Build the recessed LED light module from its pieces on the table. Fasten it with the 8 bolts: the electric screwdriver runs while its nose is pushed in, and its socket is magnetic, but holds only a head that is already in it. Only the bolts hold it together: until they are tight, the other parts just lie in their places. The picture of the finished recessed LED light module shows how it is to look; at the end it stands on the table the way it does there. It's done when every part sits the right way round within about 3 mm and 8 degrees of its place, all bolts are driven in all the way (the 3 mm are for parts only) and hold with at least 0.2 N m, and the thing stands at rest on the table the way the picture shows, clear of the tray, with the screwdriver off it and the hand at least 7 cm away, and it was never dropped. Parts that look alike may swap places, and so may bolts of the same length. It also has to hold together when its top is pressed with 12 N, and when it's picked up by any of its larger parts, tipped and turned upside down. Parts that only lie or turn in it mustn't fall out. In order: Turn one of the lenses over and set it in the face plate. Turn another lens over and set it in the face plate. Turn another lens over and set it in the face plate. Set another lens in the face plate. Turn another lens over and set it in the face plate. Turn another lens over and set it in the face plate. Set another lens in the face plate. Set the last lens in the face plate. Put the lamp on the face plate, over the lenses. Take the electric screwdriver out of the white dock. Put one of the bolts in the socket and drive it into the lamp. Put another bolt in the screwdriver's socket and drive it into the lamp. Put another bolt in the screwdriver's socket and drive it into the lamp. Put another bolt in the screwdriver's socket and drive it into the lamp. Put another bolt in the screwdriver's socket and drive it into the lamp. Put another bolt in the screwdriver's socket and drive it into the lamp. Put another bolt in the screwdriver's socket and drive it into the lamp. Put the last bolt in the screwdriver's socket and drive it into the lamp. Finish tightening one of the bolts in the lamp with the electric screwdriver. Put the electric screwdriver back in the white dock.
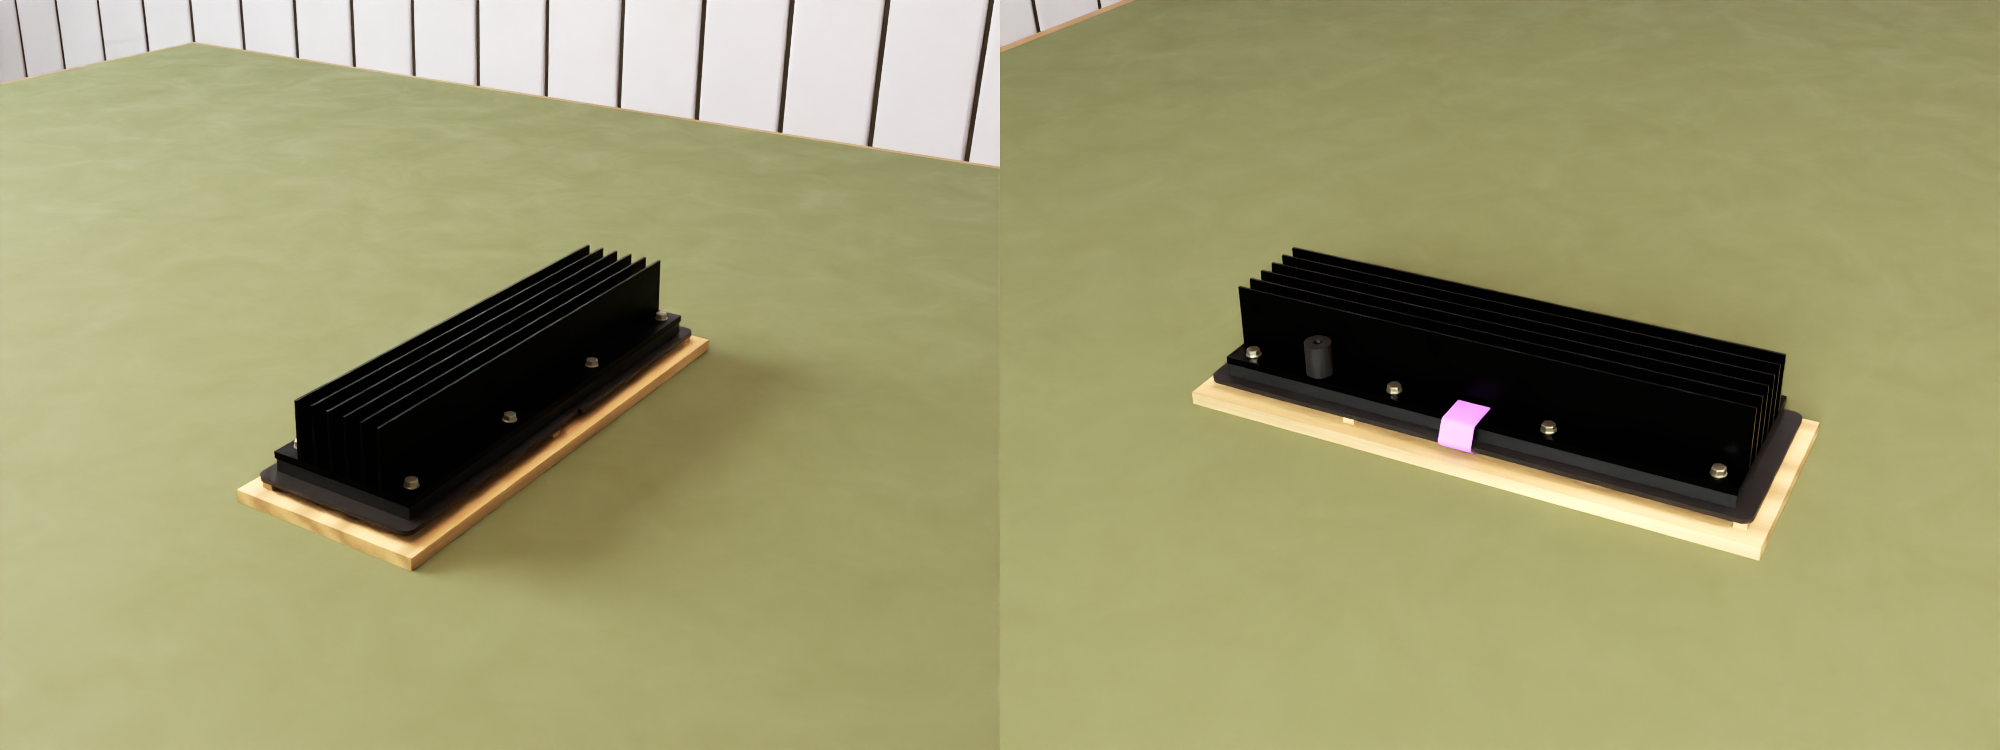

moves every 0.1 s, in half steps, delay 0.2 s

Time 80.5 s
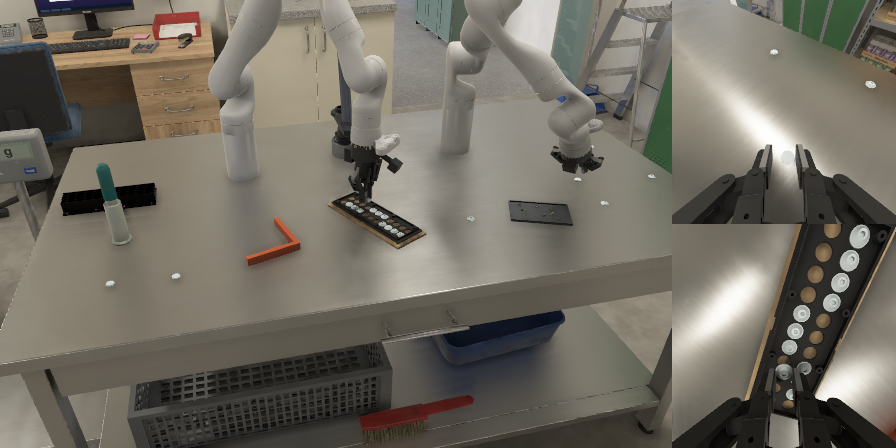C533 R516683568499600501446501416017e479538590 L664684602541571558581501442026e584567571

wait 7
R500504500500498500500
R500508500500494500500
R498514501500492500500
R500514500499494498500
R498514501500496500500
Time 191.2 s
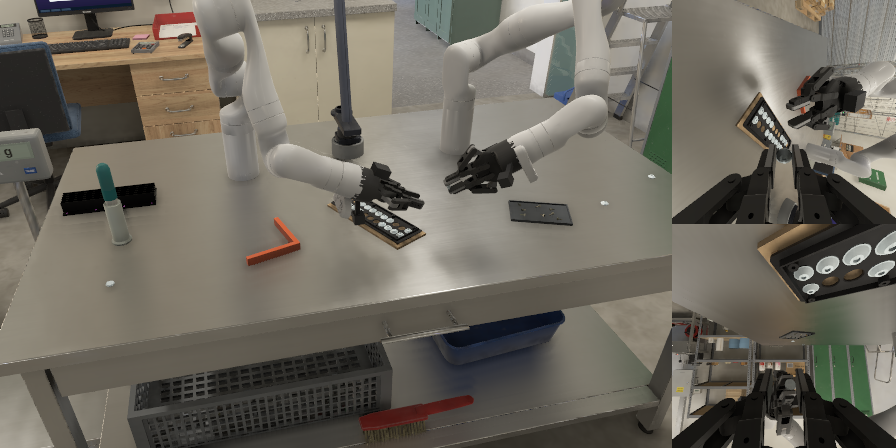C533 R536666531587546516482500598026e442557544 L563660538416554509446416507018e642566587

R390514475493506537500 L473516513491560476500
R397508478495504536500 L472516511489560477500
R395506479496504537500 L471514509485560478500
R391506476497506539500 L472514511483560479500
R390508475497506539500 L474514510481560483500
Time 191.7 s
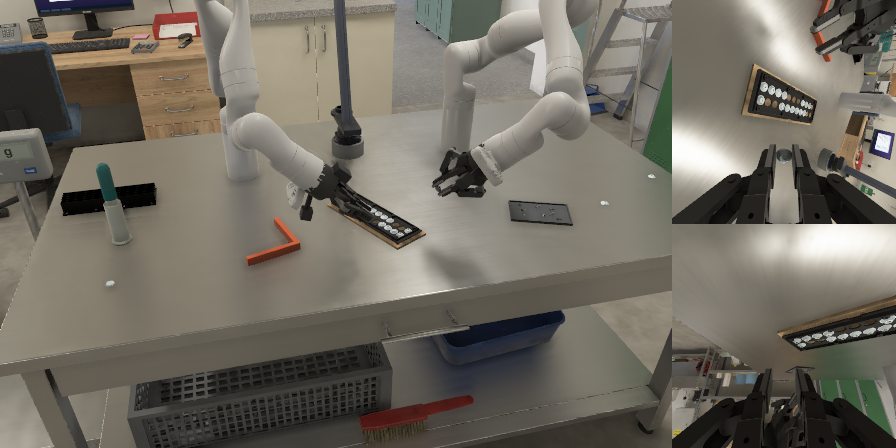C533 R511669525572569510486500599026e441546554 L557663541440570539442429539018e623569575

R389512475497504539500 L474514510479560483500
R387510476497504539500 L473512508478560486500
R390508477497504539500 L473512508477560489500
R390508475497504539500 L475514508476560491500
R390508475497504539500 L473516508475558494500
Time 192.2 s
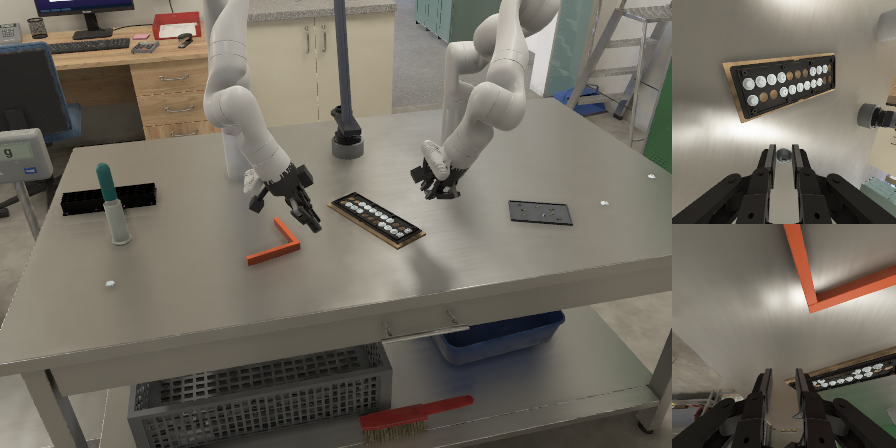C533 R478671518542590504492500600026e445538565 L550667543479585548468448579018e597568570

R389506475498506538500 L473512508474558497500
R390506479498506538500 L475510508473558499500
R389508482498506538500 L473512508474558501500
R392512483499504540500 L470514507474558506500
R391512476499506540500 L470512507476558509500
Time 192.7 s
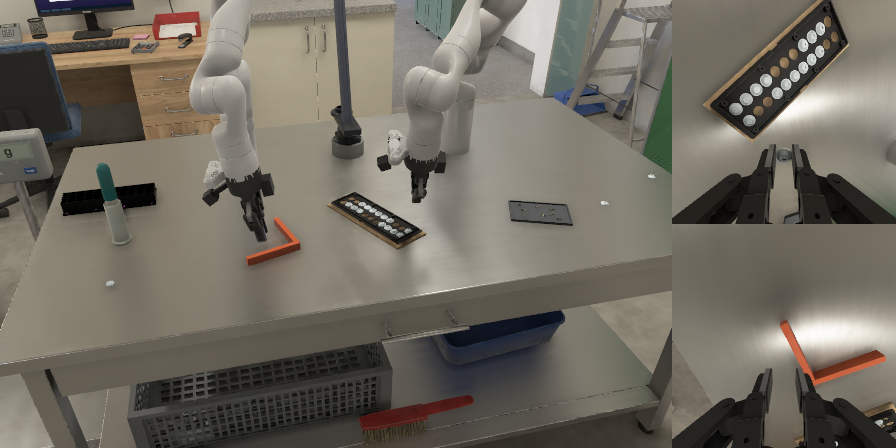C533 R449673513511599500497500600026e452539566 L544671545503595531514469594018e586560575

R393510476501506539500 L473514508477556511500
R389506475501506539500 L473518508477556513500
R387506476501504539500 L475526508480554514500
R386506474501504539500 L477538509485548514500
R388508474501506539500 L482544509490534511500
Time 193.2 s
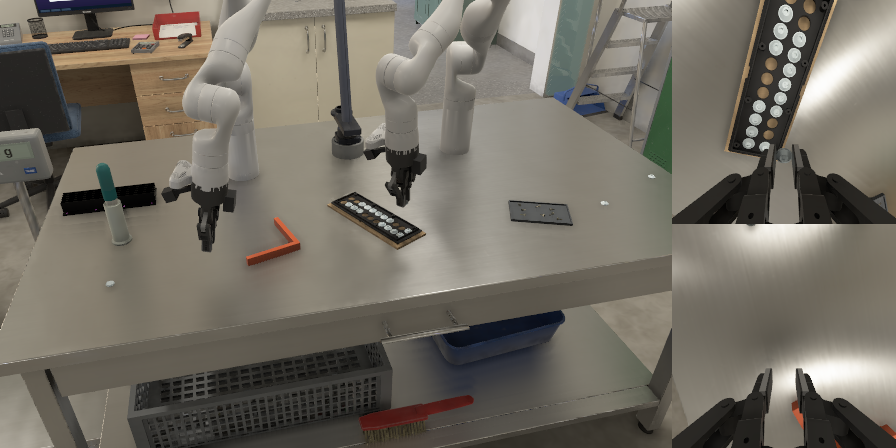C533 R424675508481598501502499600026e460545562 L537674547506599510558489581018e585554580

R390510473501506539500 L490538502494518507500
R390514473503506539500 L499526498
R389516475503504539500
R394520477502504537500 L502504499
R406522480503504534500
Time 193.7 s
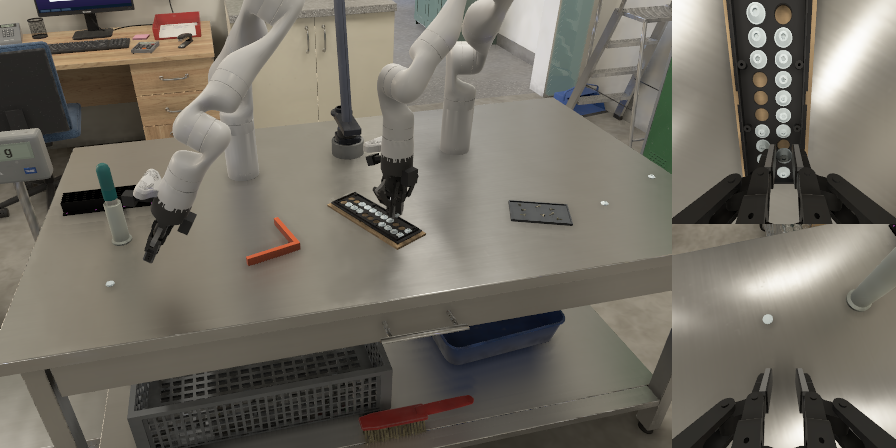C533 R394677501450586505507499600026e469561550 L533684548499600501578500563018e587555579

R429524485501504526500
R463528493501502515500
R488524497
hold
R501504497
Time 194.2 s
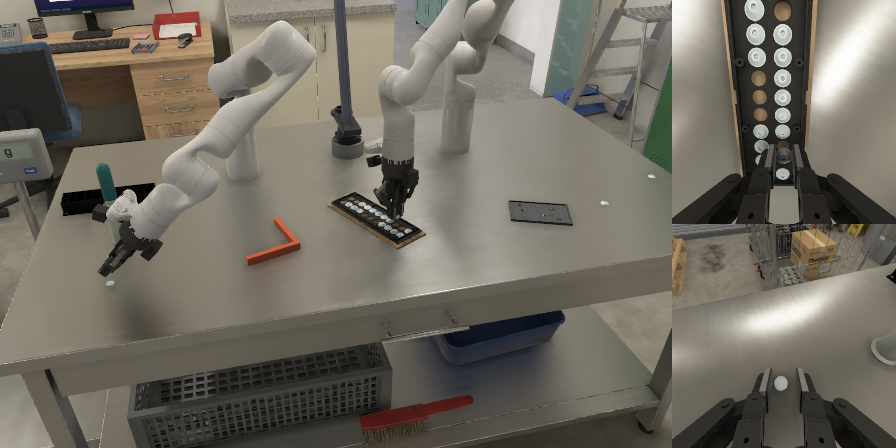C533 R374683497430571509512499599026e474584538 L533684548499600501578500563018e587555579

hold
hold
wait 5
L500504500
L499510498
L499518498
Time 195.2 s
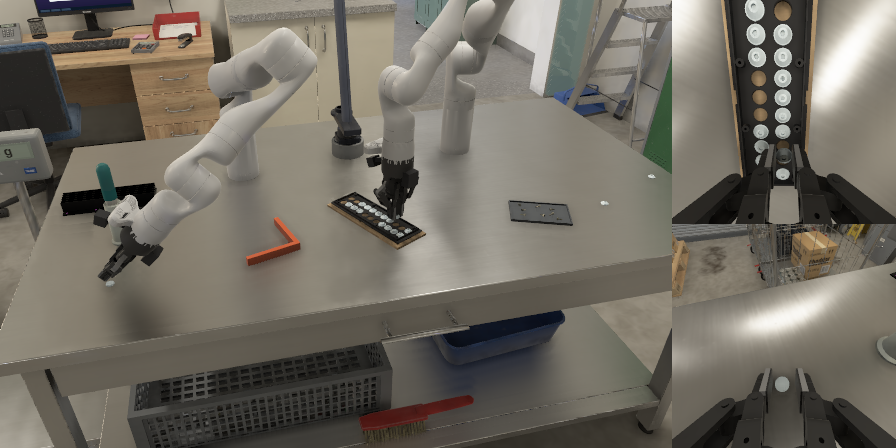C533 R374684497430571508511499599026e474585538 L533684548499600501578500563018e587555579

L498518496
L499516498
hold
hold
hold
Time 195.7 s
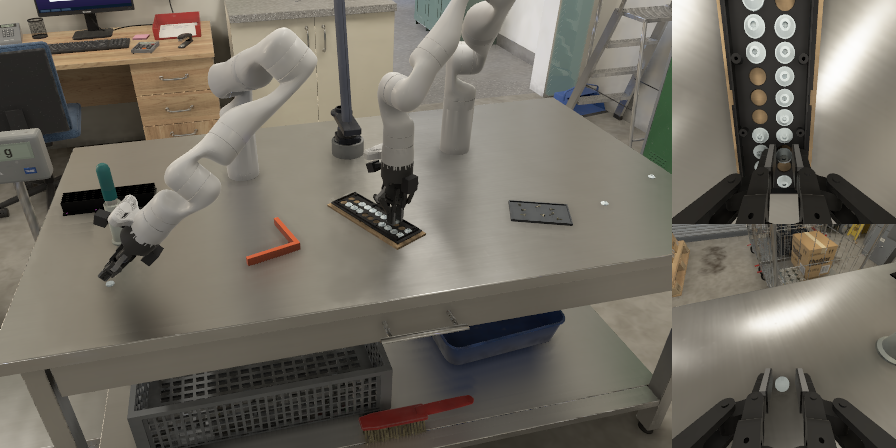C533 R374684497430571508511499599026e474585538 L533688547499600501578500563018e586558577

hold
hold
L502500499
L502498499
hold
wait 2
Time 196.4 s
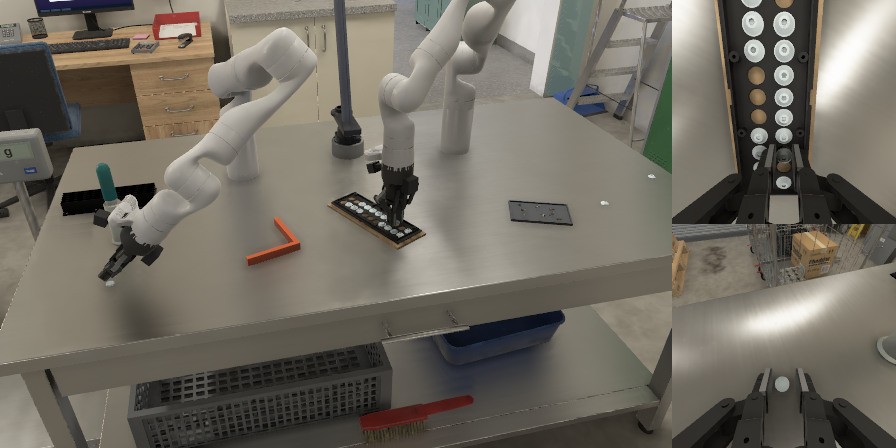C533 R374684497430571508511499599026e474585538 L533688547499600501578500563018e586558577

hold
hold
L500500500500500500514
L500500500500500500503
hold
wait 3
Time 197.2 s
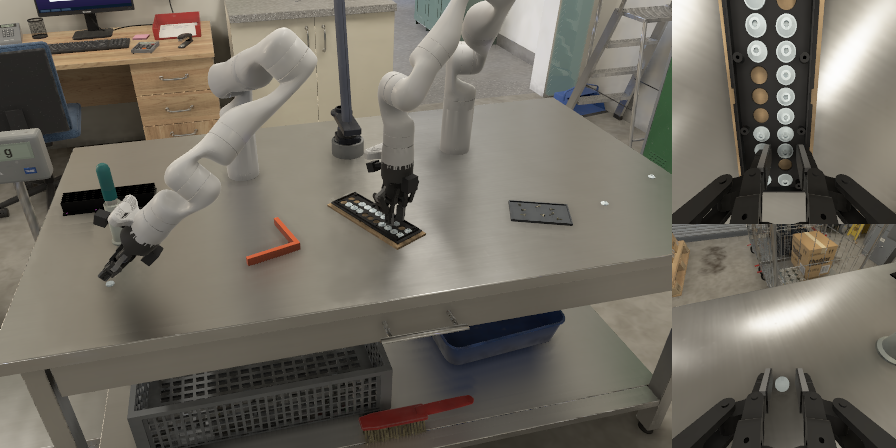C533 R374684497430571508511499599026e474585538 L533687547499600501578500563020e586557577

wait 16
L500498500
L502494499
L506490493500500500491
L510492480
L514498473
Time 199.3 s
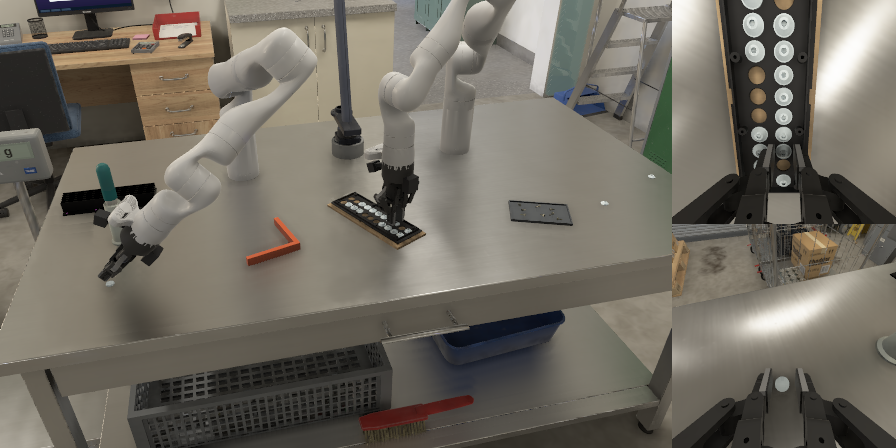C533 R374684497430571508511499599026e474585538 L534687547499600501578500563021e587557577

L512502479
L507502488
L501502493
L502508499
L500510500
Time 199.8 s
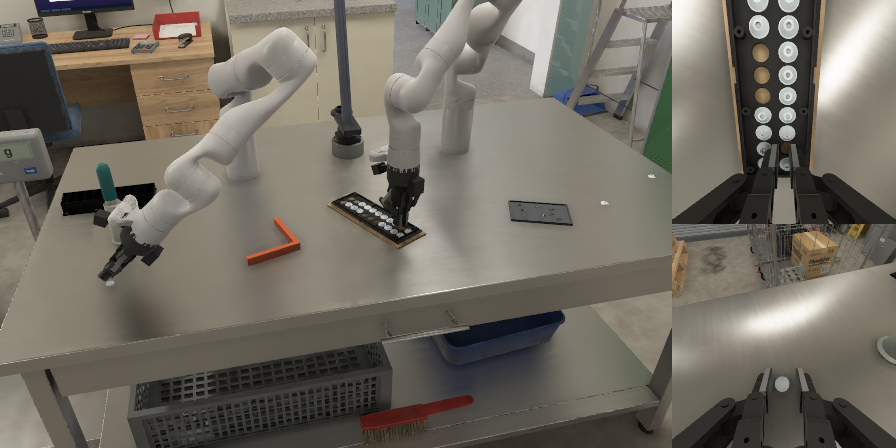C533 R374684497430571508511499599026e474585538 L536687542499600501578500563012e589559576

L500510500
L498510501
hold
L499506503
hold
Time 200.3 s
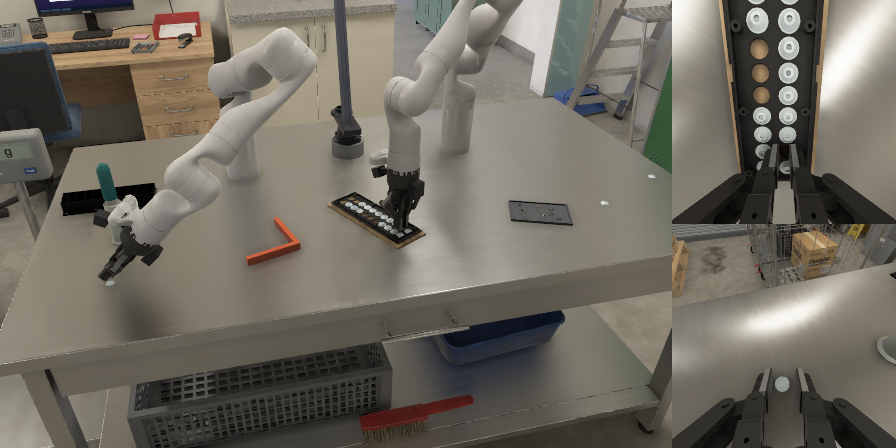C533 R374684497430571508511499599026e474585538 L536688542499600501577500563011e588559575

hold
L499502503
L499496503
L494486507500500500510
L490478516
L485476525
L488484521
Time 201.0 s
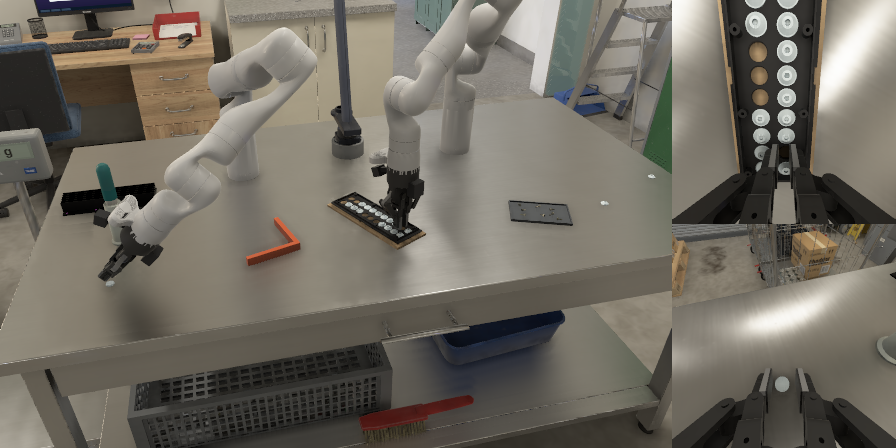C533 R374684497430571508511499599026e474585538 L536687543499600500577500563012e588557577

L493492514
L496498506
hold
hold
hold
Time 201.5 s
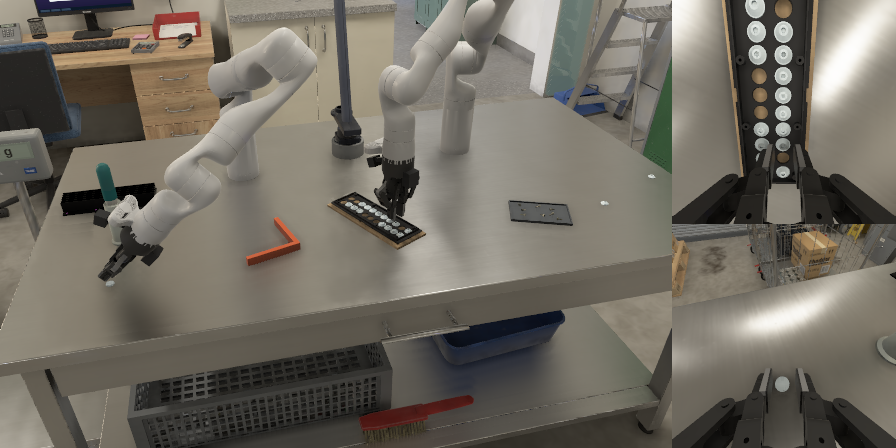C533 R374684497430571508511499599026e474585538 L533684547499600500577500563021e587555579

Le492494506
hold
hold
hold
hold
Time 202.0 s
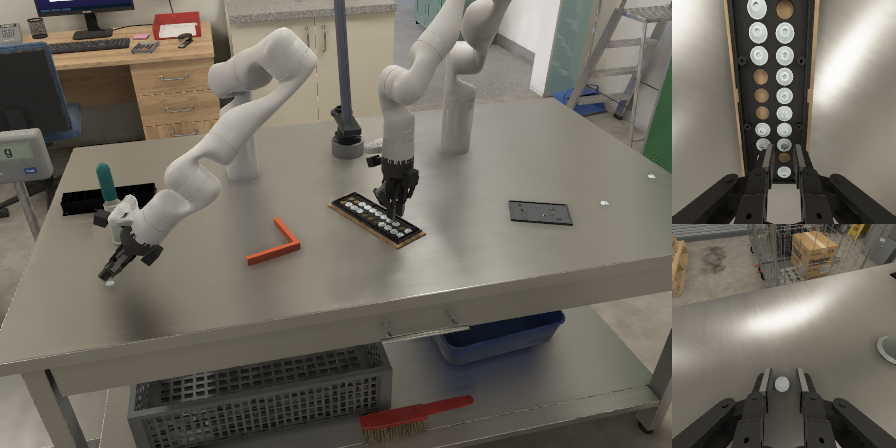C533 R374684497430571508511499599026e474585538 L533684547499600500577500563021e586554580

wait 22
R498504501
R497512499
R497522499500498500500
R498526496
R499522498
R498516501
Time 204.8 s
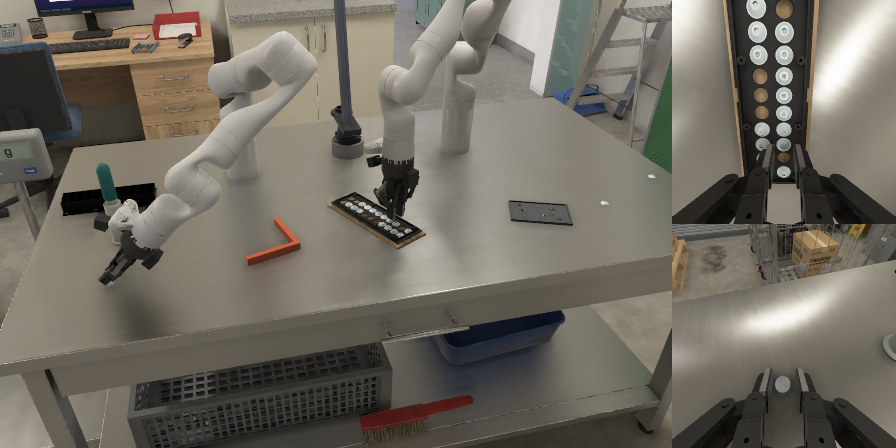C533 R373687497430571508510499599026e474586537 L533684547499600500577500563021e586554580

hold
R500502500499500498495
hold
hold
hold
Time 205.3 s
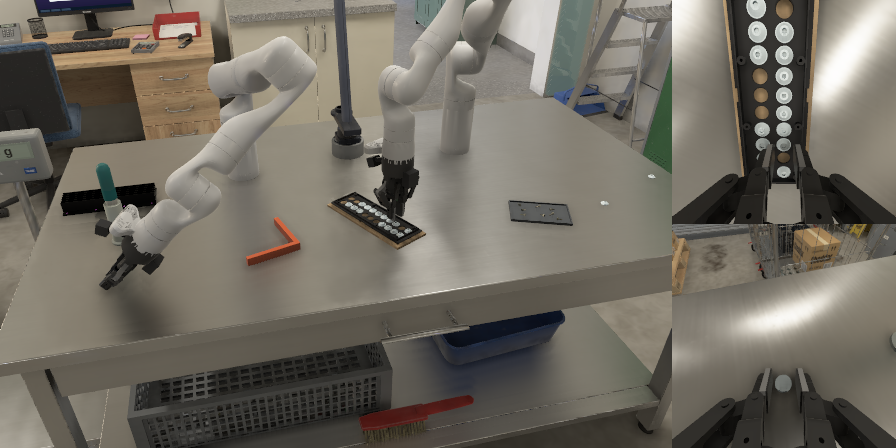C533 R373690497430571507510500599026e474588536 L533684547499600500577500563021e586554579

R500500500500500500497
hold
R500502500500500500496
hold
R501502502500500500495
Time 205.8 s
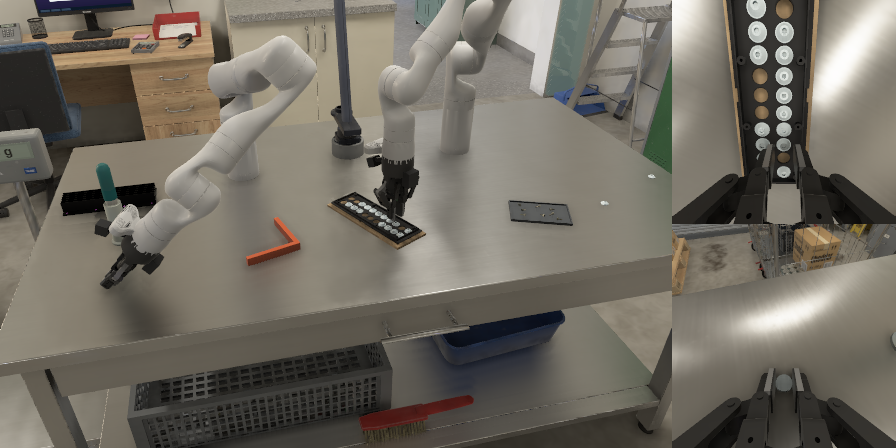C533 R373690497430571507510500599018e473588536 L533684547499600500577500563021e586554579

hold
hold
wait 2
Re512514501
hold
hold
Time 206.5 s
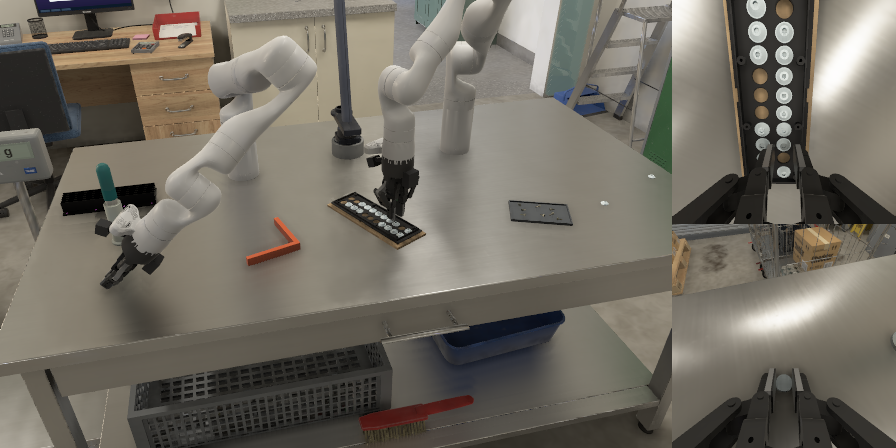C533 R373690497430571507510500599018e474589536 L533684547499600500577500563021e586554579

hold
hold
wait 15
R500498500
R498486501
R507472501499500498500
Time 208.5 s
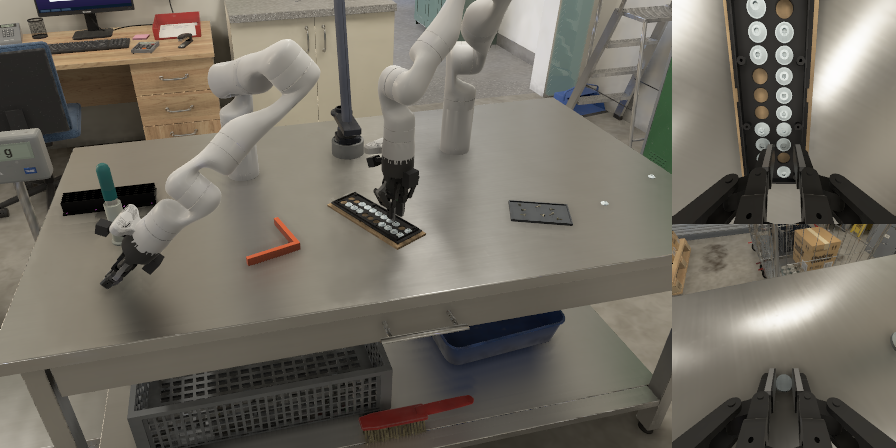C533 R373690497430571507510500599018e475590536 L533684547499600500577500563021e586554579

R535458503499498489500
R568460512498496481500 L500496500
R593468518497496475500 L501486502
R607480524498496472500 L503474501502494499500
R612484526499496470500 L511464499507480492500
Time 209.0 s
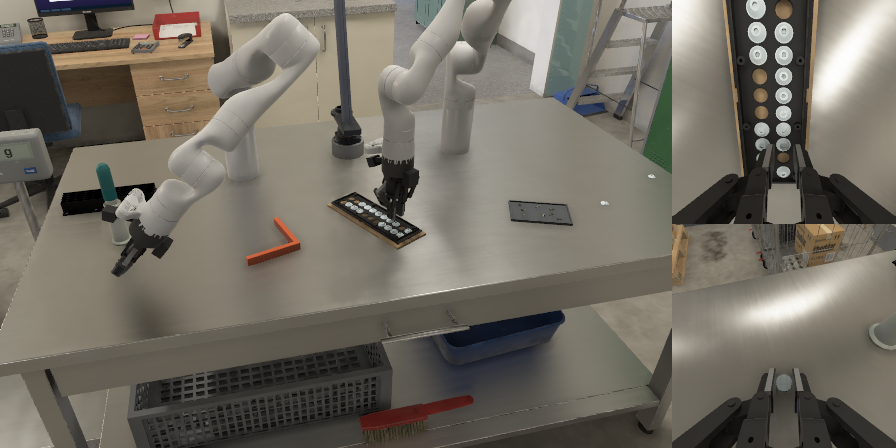C533 R385682499439579504508501600018e476574544 L533683547500600500577500563021e586554580

R615488527499496470500 L521462499514464487500
R611490525501494469500 L530470499519454484500
R610490525501494469500 L537480498524448484505
R607490524501496469500 L537486498528444484500
R610488523499496470500 L537486498529444486500
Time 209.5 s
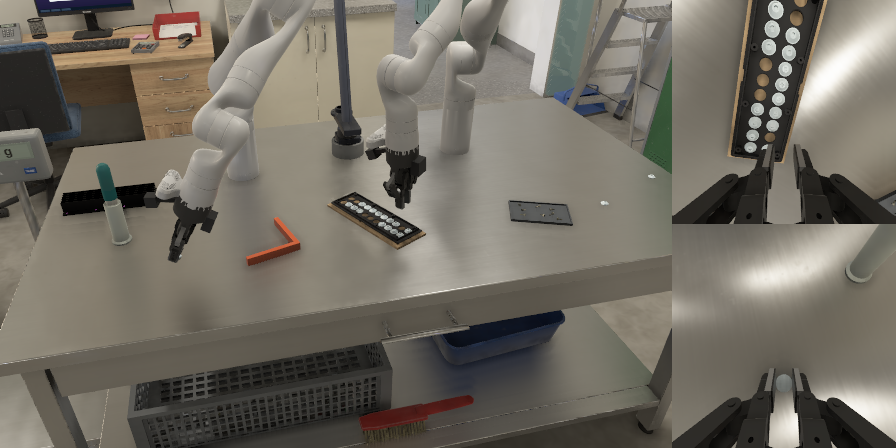C533 R412679505459591501504500600018e474558556 L538675547507599511557487581021e585553581

R611488520501494469500 L537488498530444488500
R612486516500494467500 L536486496530446493500
R612486516501494469500 L535488494529446495500
R610488521501496469500 L537488494530444499500
R610488525502496468500 L534488497532444502500
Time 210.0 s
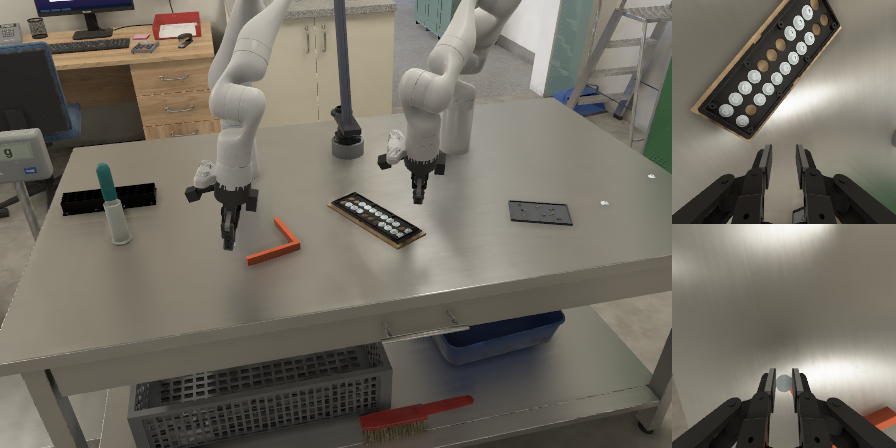C533 R441676511486599499499500600018e468545566 L548670546503592539510461592026e586562574

R607486524502496468500 L538488495531444505500
R607486524501494469500 L534490497530444508500
R609488524501494469500 L536490496529444510500
R610490521502494468500 L535490494528444513500
R612488516502496468500 L533488491526444517500
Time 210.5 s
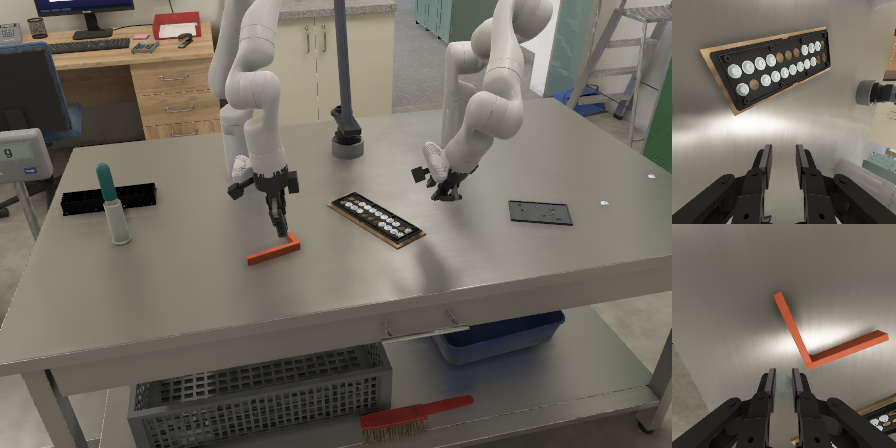C533 R469672517513599501494500600018e462539572 L556667545475579556470438573026e599572568

R614488517502496468500 L531488490523444520500
R613488519502494468500 L531488490521444521500
R608488522504494467500 L531488490520446524500
R607486524505496469500 L531486490516446525500
R606488523505496469500 L532486489515444526500
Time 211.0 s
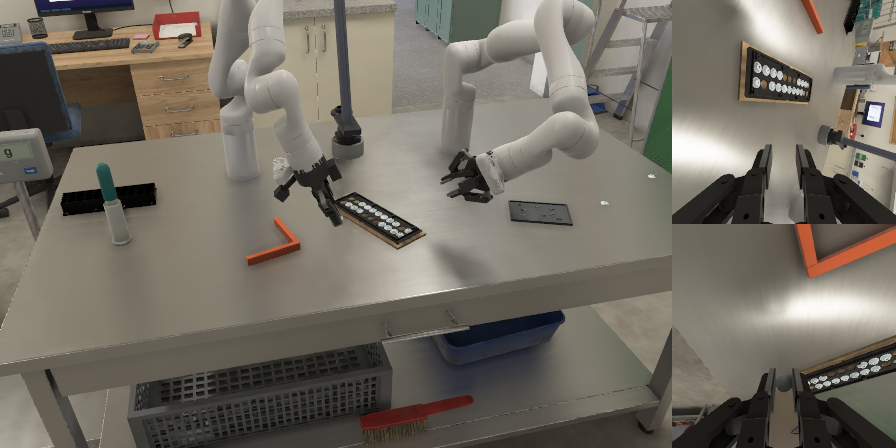C533 R499669523540592504489500599018e459538571 L564664543437560550453420537026e622577570

R609490524503496470500 L532486489511444528500
R605492521505496469500 L532486489509444529500
R607490520504494467500 L531486490506444531500
R605488516504496467500 L525488488503442530500
R606486518505496469500 L514492487500446529500
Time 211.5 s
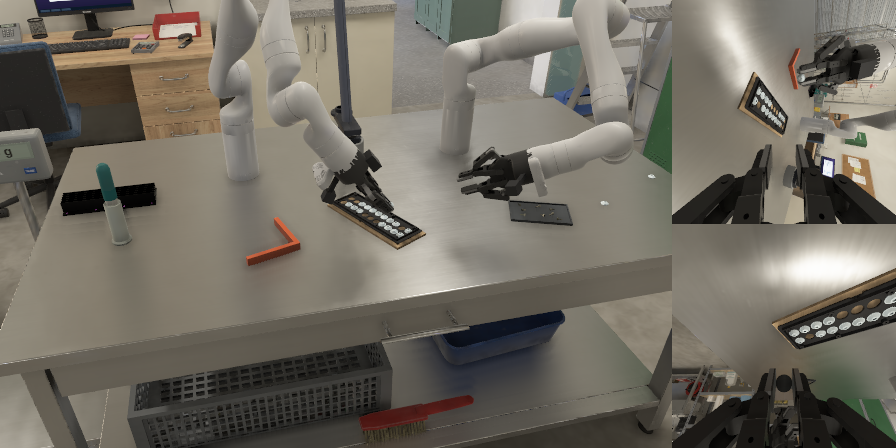C533 R530666530565576511483500599018e458543563 L573660540407534512466406504026e653579587

R602486518504496471500 L489496485498456523500
R588490518506496475500 L467502487497468517500
R561490513505498482500 L464504489
R535494508502500490500 L475506494499494503500
R514496502 L484502499
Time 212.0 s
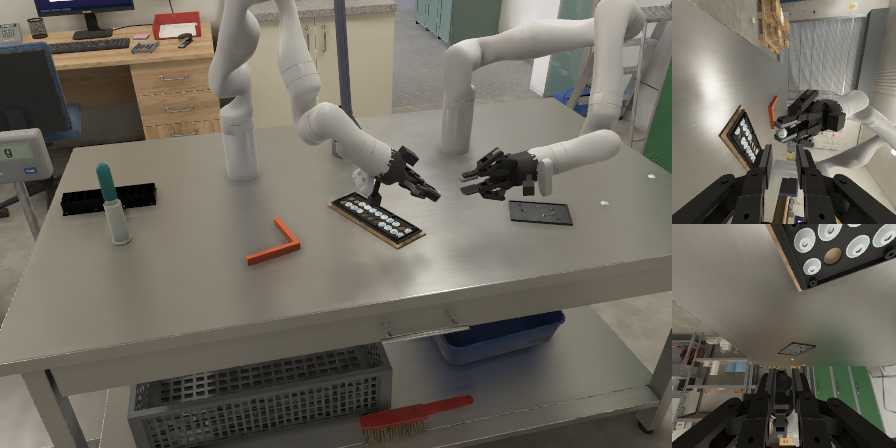C533 R553662534579560517479500598018e460550556 L571659536404517480483401496026e666584598

R504500500501500497500
hold
hold
hold
hold
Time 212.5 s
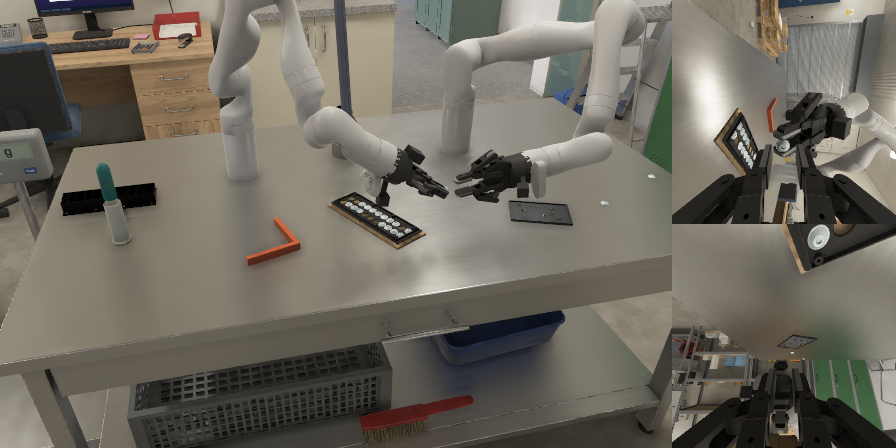C533 R556661535581557517479500598018e461552554 L568659536404517479484401496026e666585598

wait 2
L498500501
L491502500
L484504499
L476506496
L476506496
L479504499
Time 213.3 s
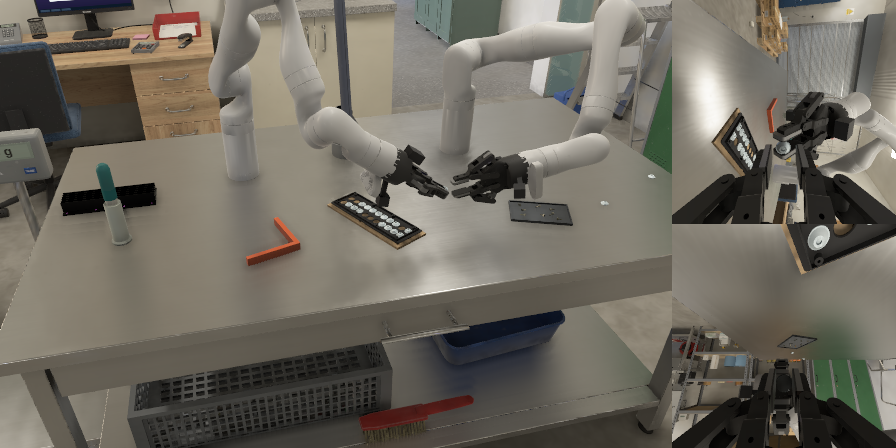C533 R556661535581557517479500598018e461552554 L566660535404517479484401496026e666586597

L488502499
hold
hold
hold
hold
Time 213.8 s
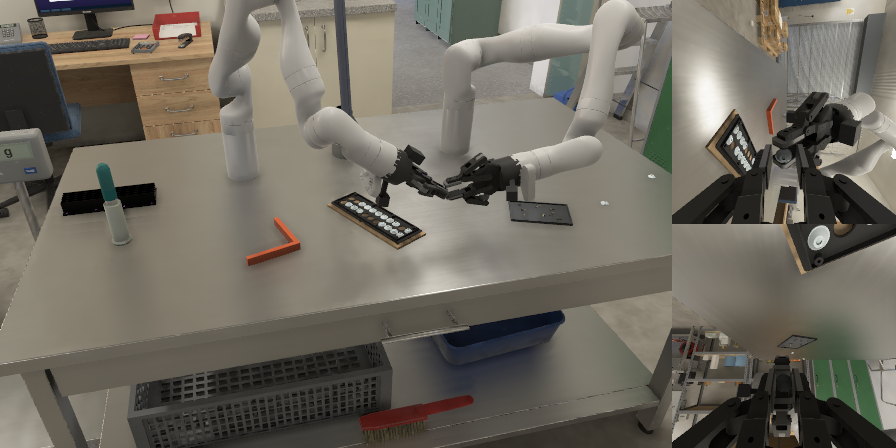C533 R556661535581557517479500598018e461552554 L562661535404517479484401496026e665587595

L500500500500500500495
hold
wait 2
L500500500500500500497
hold
L500500500500500500496
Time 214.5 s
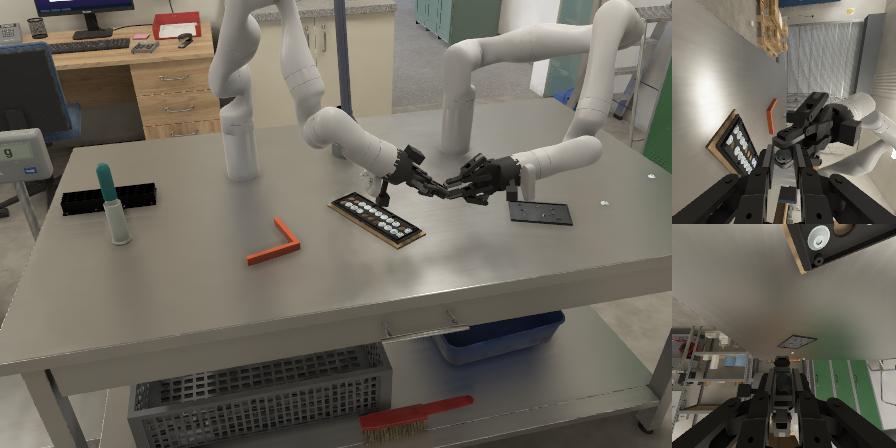C533 R556661535581557517479500598018e461552554 L562661535404517479484401496019e665587595

hold
L500500500500500500495
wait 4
R500500500500500500515
R500500500500500500508
hold
hold
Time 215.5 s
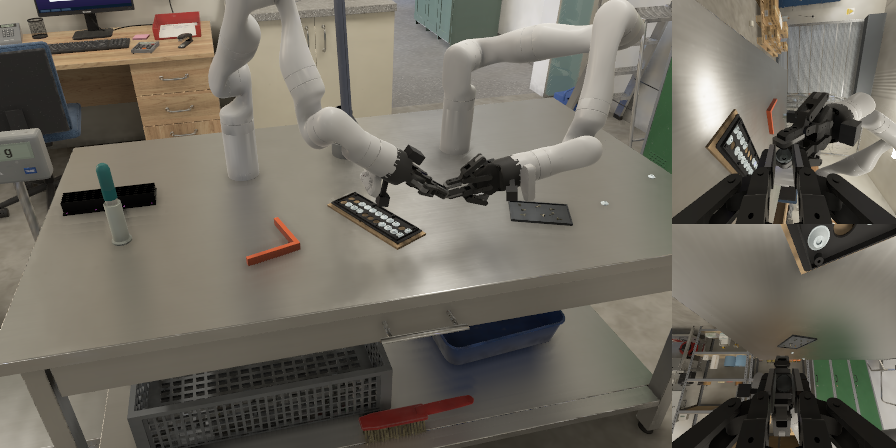C533 R556661535581557517479500598018e461552554 L562661535404517479484401496018e665587595

hold
hold
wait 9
R493502499 L507498501
R480504496 L518498505501502497500
R457506489497500504500 L519500507501512493500
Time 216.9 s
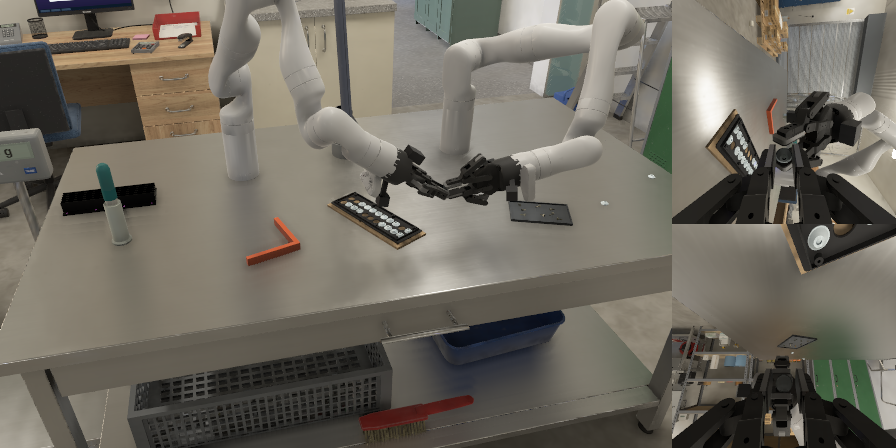C533 R556661535581557517479500598026e461552554 L562661535404517479484401496018e665587595

R435504484498500510500 L509502509502528486500
R414500481497500517500 L494506512503544479500
R401496478494500525500 L487508510501552473500
R392490474492500530500 L478510510497556470500
R389484475494500534500 L476512509494556469500
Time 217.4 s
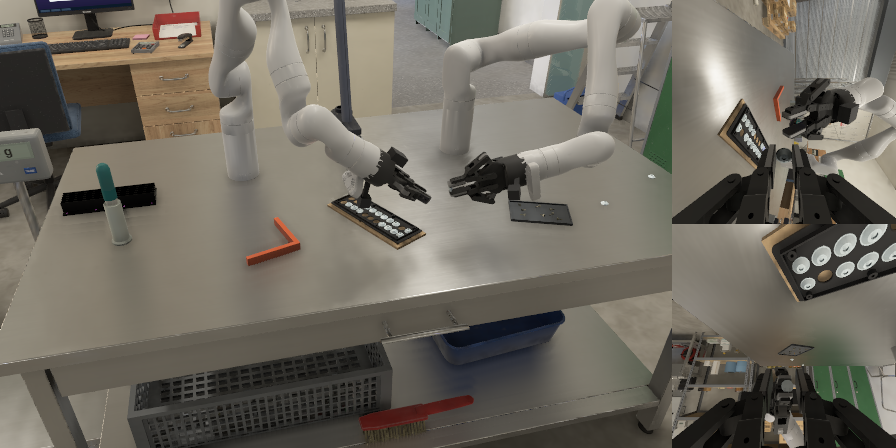C533 R543662532577562516479500598026e456548556 L565661537404526495474403499018e658582590

R387484476495500536500 L476512509493556470500
R387488476493498537500 L476512509489556472500
R386488479494498538500 L475512508487556473500
R389482480492498539500 L475514508485556474500
R390482477492500539500 L477514509483556477500
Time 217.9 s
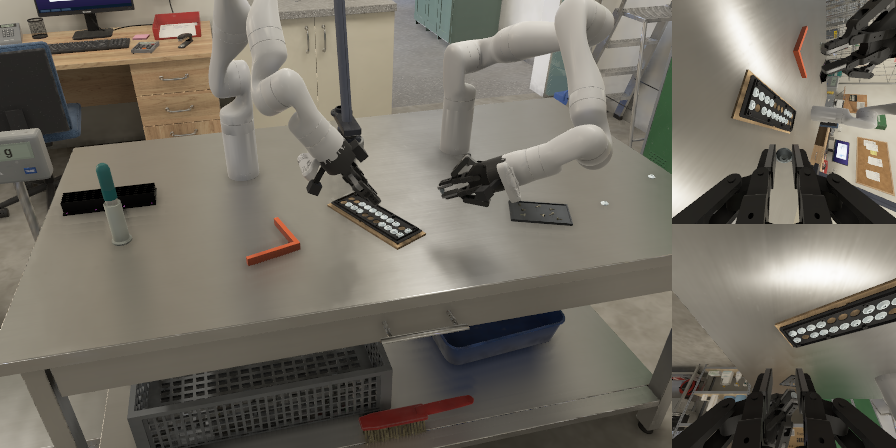C533 R511659525554584511479501598026e453536571 L560664540424552540454415525018e628580571

R391488481494500538500 L477512509481556478500
R392490478493500537500 L477512509477556480500
R397486474491498537500 L477512507476558483500
R400486472493498537500 L478514504475556485500
R405488477494500534500 L478512504474556488500
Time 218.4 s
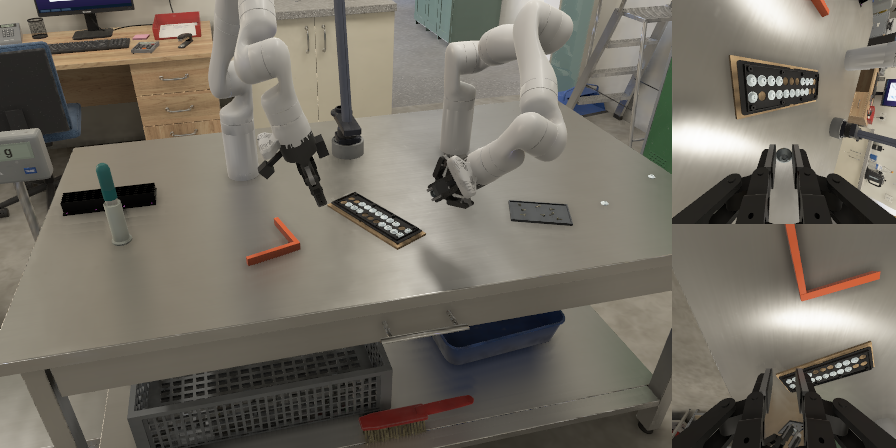C533 R485655521527596505480500598026e453532578 L555667541457570557459429557018e608579565

R423490483495500527500 L475512503471556490500
R453494489496500520500 L477510502470556492500
R477498493 L477510502470556497500
R491500495498500505500 L479508501469554499500
L479508501470554503500
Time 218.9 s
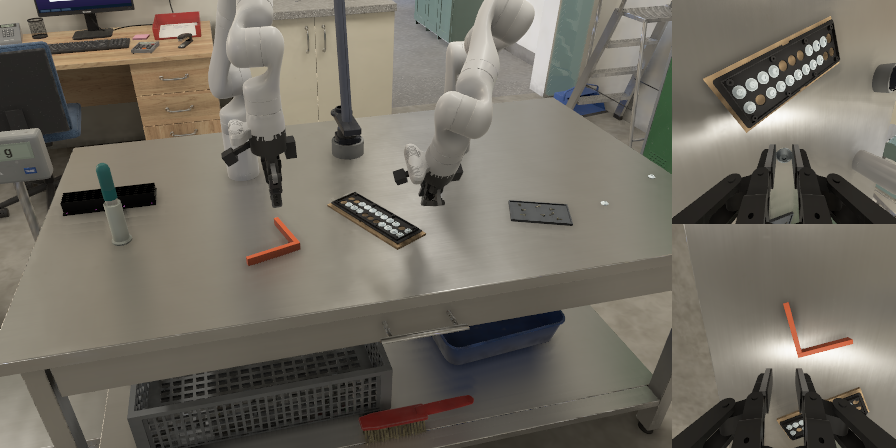C533 R464652516503600500479500598026e456531581 L549670542493586550489449585018e588573567

L477508502471554505500
L477510502473552508500
L475510503472554511500
L477512502474554515500
L475516503475554516500
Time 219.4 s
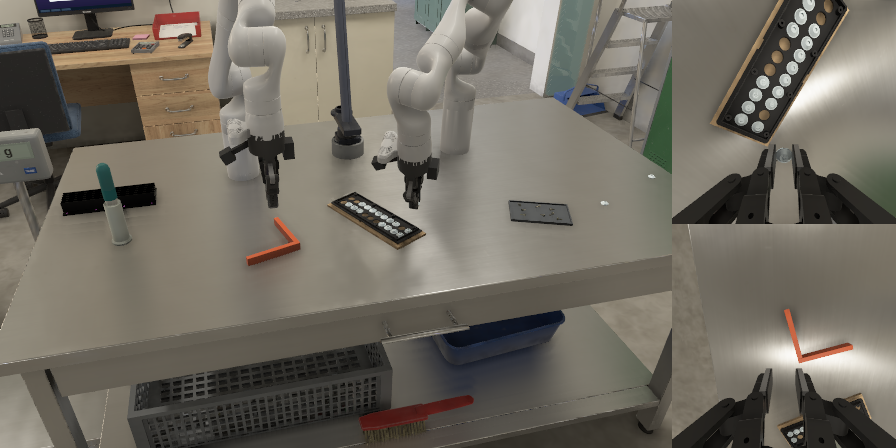C533 R463652515501600500479500598026e457531581 L543673543509596526535473590018e582560575

L478526504479548517500
L480536505484540517500
L488538503490528511500
L498532501494512507500
L502522499499502503500
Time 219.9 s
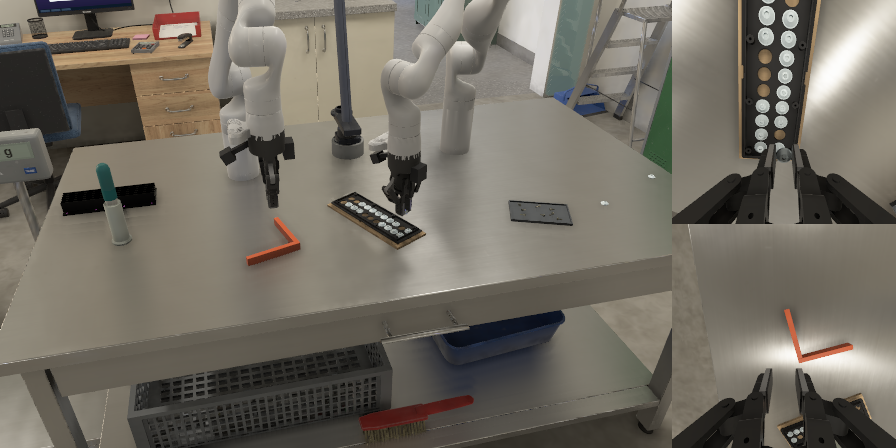C533 R463652515500600500479500598026e457531581 L537679544502600503574497567018e586553581

L501512497
hold
hold
hold
hold
